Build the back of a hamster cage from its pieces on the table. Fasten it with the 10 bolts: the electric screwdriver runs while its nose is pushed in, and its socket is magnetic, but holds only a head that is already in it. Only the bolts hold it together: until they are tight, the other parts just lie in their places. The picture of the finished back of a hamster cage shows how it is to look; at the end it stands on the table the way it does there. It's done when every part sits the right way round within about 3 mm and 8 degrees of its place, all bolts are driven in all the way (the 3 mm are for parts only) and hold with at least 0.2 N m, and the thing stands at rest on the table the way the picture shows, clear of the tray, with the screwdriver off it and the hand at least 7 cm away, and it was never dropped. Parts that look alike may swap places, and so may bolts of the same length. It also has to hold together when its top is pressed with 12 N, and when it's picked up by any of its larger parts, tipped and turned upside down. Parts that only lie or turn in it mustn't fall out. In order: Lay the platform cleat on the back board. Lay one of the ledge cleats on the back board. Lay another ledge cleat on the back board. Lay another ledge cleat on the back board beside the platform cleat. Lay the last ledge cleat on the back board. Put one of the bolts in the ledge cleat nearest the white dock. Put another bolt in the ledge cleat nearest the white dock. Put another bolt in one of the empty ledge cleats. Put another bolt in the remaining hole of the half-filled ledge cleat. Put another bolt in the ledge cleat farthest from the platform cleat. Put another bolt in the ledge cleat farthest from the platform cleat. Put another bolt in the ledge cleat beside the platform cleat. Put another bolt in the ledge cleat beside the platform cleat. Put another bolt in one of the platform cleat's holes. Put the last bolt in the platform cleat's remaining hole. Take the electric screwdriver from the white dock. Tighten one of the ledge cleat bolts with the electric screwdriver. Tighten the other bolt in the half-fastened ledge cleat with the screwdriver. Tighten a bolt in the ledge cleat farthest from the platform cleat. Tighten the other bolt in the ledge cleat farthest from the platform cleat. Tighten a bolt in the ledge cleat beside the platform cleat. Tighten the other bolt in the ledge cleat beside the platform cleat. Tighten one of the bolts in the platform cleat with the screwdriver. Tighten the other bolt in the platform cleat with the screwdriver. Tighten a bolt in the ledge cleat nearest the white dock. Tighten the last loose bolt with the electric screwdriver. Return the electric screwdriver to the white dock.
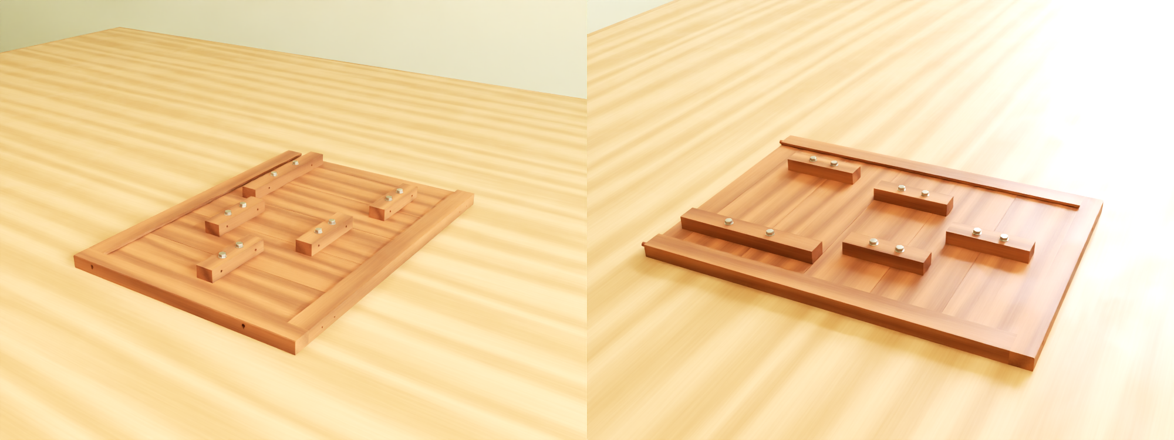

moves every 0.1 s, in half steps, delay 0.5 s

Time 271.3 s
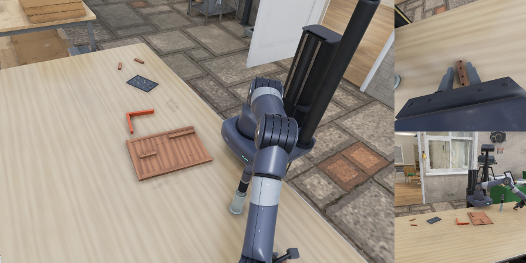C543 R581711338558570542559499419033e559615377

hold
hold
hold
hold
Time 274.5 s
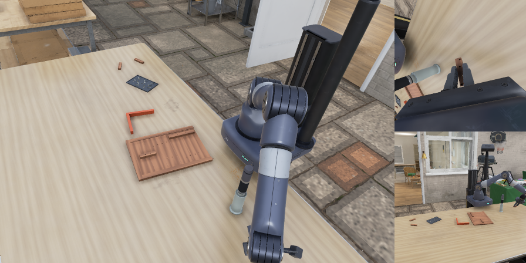C543 R558698345516588545513543411014e561596386

R431520521486520559500
R443524517488514547500
R456526514489510535500
R470526512491506523500
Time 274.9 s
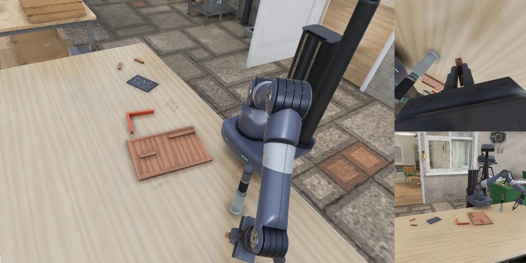C543 R541699350480586546467538414014e562593387

R485520508494502513500
R493516505
R500512502
R500508502
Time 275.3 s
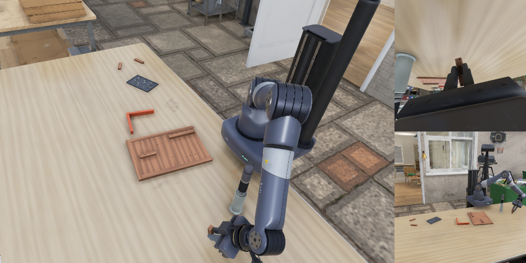C543 R526703354451575544443511419014e563597385

hold
hold
hold
R500498502500502500500
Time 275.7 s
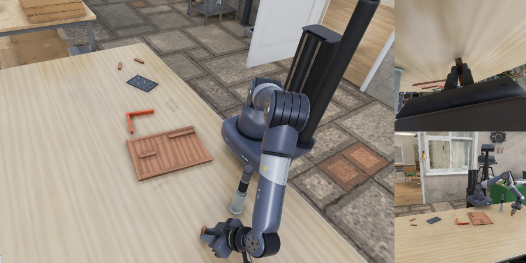C543 R521708356444571543440500420014e562600383

hold
hold
hold
hold
R502500502
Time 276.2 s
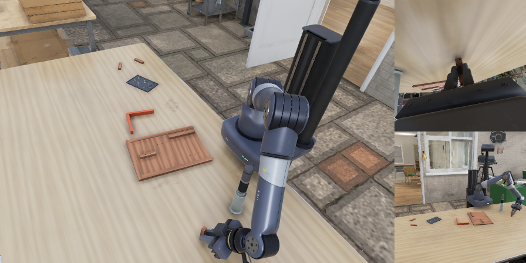C543 R521709356444571543440500420014e562601383

R500502502
R500504502
R500504502
R500498502
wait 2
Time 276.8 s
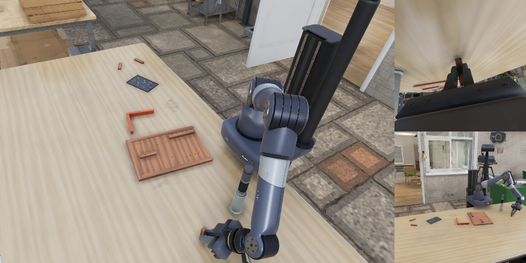C543 R521709356444571543439500421014e562601383

hold
hold
hold
hold
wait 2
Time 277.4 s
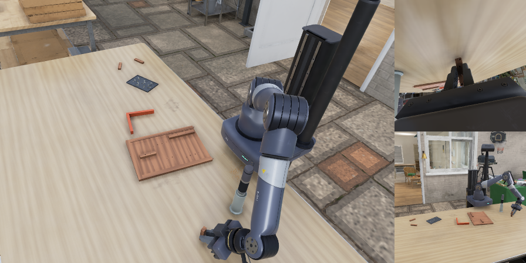C543 R521710356444571543439500421014e562602383

hold
R500500502500500500531
hold
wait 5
R500498502497500496500
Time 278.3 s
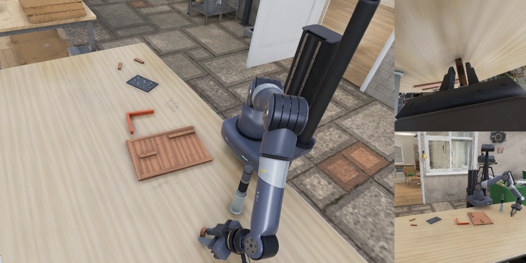C543 R521710356444571543439501421037e562602382

R500498502491500491500
R500498502485500480500
R499498504478500467500
R499500506472502454500
R499500506465502447500
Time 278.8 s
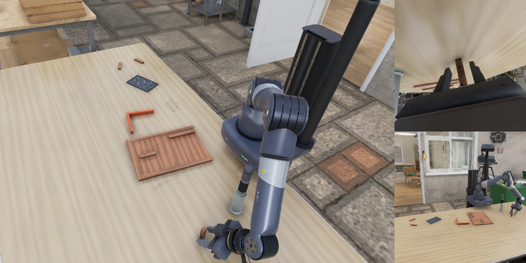C543 R521710356444571543439501421045e562602382

R499498504461502446500
R499496504458502448500
R498496502462502453500
R498496502465500457500
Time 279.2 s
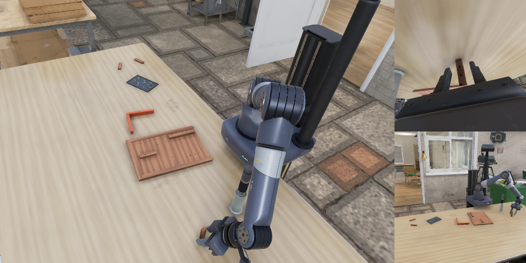C543 R521710356460585533439502421045e555592390

R497498504467500457500
R497498504467502457500
R497500504468500455500
R499500504466500455500
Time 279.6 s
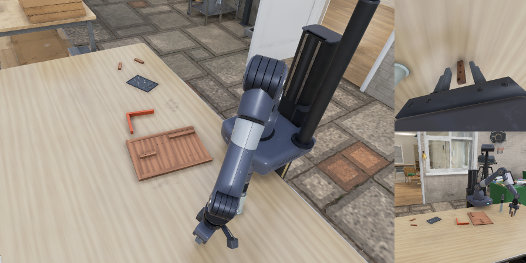C543 R521710356496600506439503421045e543584401

R498498502465502459500
R498496500468502466500
R500496500475500473500
R500498502482500481500
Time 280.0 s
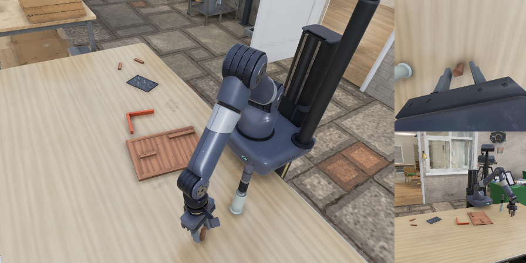C543 R520709356523596485439502421045e534584406

R502500502489500489500
hold
R502498502
hold
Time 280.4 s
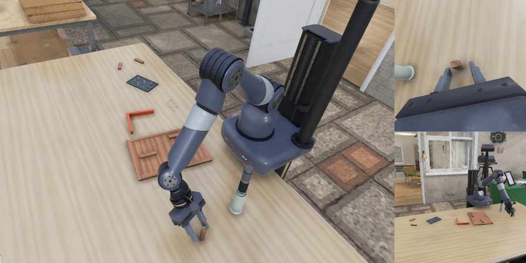C543 R519709357549579463439501421045e521591410

hold
hold
hold
hold
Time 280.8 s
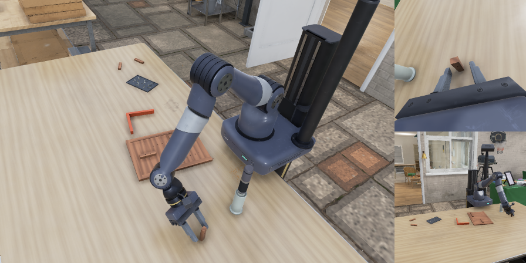C543 R519709357556570457439500421045e517595410

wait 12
R500498502500500500486
R502498502
R504500503500500500460
hold
R502500502
hold
hold
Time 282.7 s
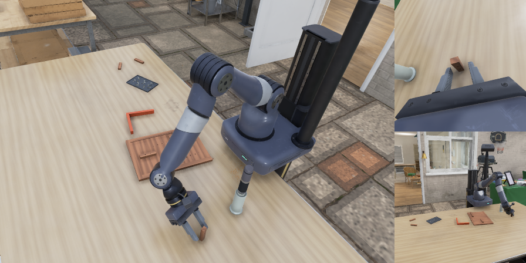C543 R519709357556570457439500421036e517594411

hold
hold
hold
hold
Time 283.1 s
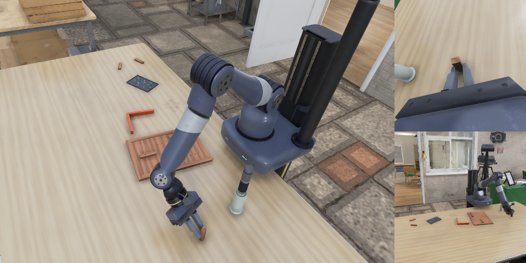C543 R520709357556570457439500421014e517595410

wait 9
R502494502
R500490502
R499480504
R501472506502500500500
R500466516508504497500
R498464530515510494500
R495464550523516491500
R493468568534522486500
R491474584545530484500
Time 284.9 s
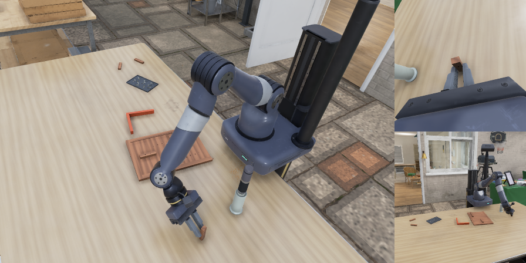C543 R519707357556570457439500421014e518593411

R489480595550536485500
R488482605554538485500
R487484609558540486500
R488486607560542488500
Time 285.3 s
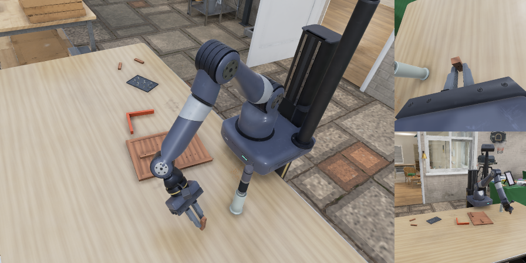C543 R519699365556573462432515428014e520584418

R488488607560544492500
R488494605560544492500
R490500606562544492500
R490506606563546494500
